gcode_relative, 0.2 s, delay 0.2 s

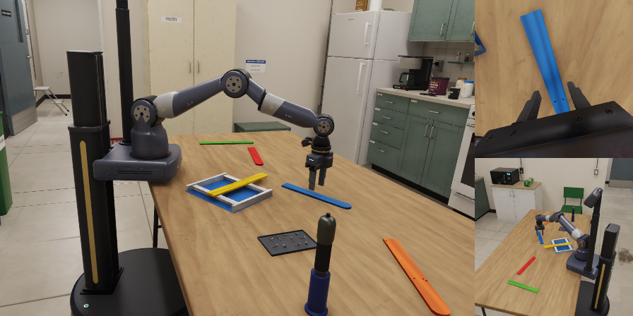R 697 -166 48, 0 0 -100, 71 70 0, 55. Base. Camera 345 -1366 522, 5 95 -30, 100 -4 4

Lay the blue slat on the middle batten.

G91 G1 X-0.1 Y-0.2 Z-14.4 A0.0 B0.0 C-0.3 S48.8
